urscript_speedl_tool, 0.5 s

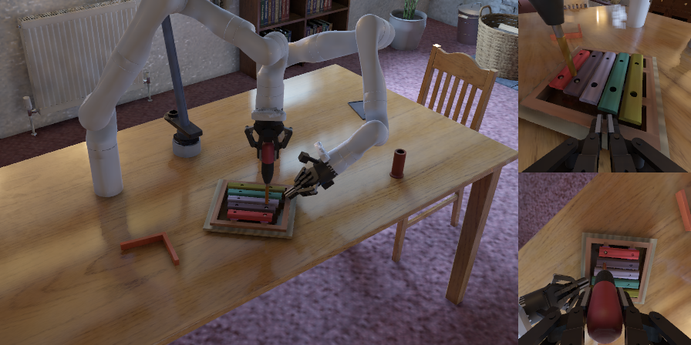R 39 892 1458, 0 100 -1, -100 0 4, 35. L 122 1077 1527, -78 62 -13, -17 0 99, 6. Camera 1126, 1 55 84, 100 -2 0

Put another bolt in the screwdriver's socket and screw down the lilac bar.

speedl(in_tool([0.000, 0.001, -0.002, 0.00, 0.00, 0.00]), a=5) # right
rq_move(255) # right
speedl(in_tool([0.000, 0.000, 0.000, 0.00, 0.00, 0.00]), a=5) # left
rq_move(231) # left
